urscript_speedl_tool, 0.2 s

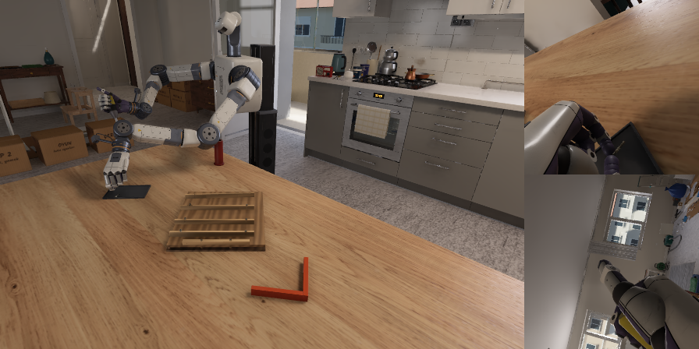R -723 285 1421, -1 -52 -85, -100 6 -3, 0, tips 67 94 80, 21 42 82, 5 40 80, -11 39 78, -29 45 76. L -534 543 999, 1 100 -5, -1 5 100, 0, tips 18 -39 106, 19 -55 107, 7 -45 63, -11 -43 56, -22 -42 51. Base. Camera 564, 1 43 90, 100 -1 0

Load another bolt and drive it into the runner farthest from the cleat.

speedl(in_tool([0.000, 0.000, 0.000, 0.00, 0.00, 0.00]), a=5) # right
rq_move(255) # right
set_thumb([0.000, 0.000, 0.000]) # right
set_index([0.000, 0.000, 0.000]) # right
set_middle([0.000, 0.000, 0.000]) # right
set_ring([0.000, 0.000, 0.000]) # right
set_little([0.000, 0.000, 0.000]) # right
speedl(in_tool([0.000, -0.004, -0.011, 0.02, 0.01, 0.02]), a=5) # left
rq_move(255) # left
set_thumb([0.000, 0.000, 0.000]) # left
set_index([0.000, 0.000, 0.000]) # left
set_middle([0.000, 0.000, 0.000]) # left
set_ring([0.000, 0.000, 0.000]) # left
set_little([0.000, 0.000, 0.000]) # left
set_base([0.000, 0.000, 0.00])
